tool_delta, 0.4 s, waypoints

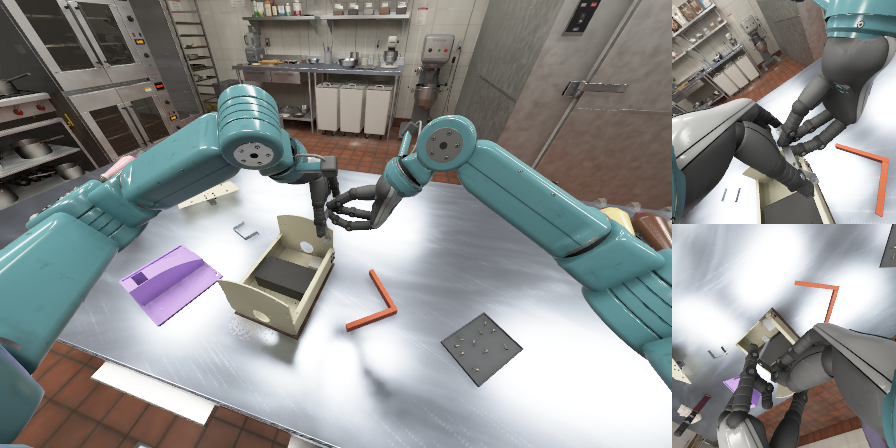R -4 263 351, -93 26 27, 24 96 -10, 0, tips 16 39 124, 22 49 125, 5 51 125. L -13 269 352, 21 98 -3, -28 3 -96, 66, tips 15 9 124, 15 -100 126, 6 -44 75. Base. Head 16 41. Camera 531, 0 65 76, 100 0 0

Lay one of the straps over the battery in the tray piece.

Rt502517494i498491496m500495498 L500500500500500500493t500492500i500499500m500501501 B500500500
